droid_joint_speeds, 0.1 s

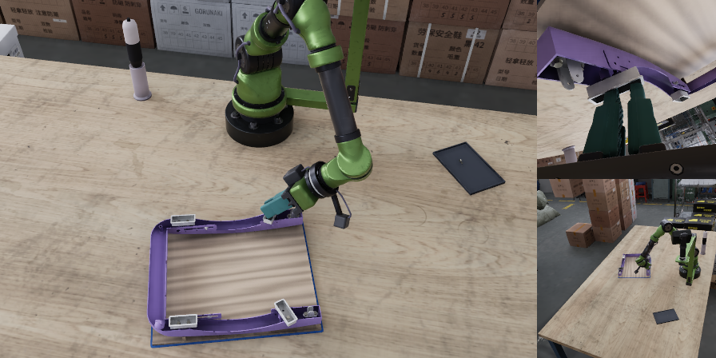R joints -33 35 4 108 -65 87 145, 329 88 68, 1 -71 -70, 94 -23 24, 10. Camera 1114 230 961, -69 -13 -71, -18 98 0

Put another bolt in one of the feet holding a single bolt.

[0.00, 0.00, 0.00, 0.00, 0.00, 0.00, 0.00, 0.89]
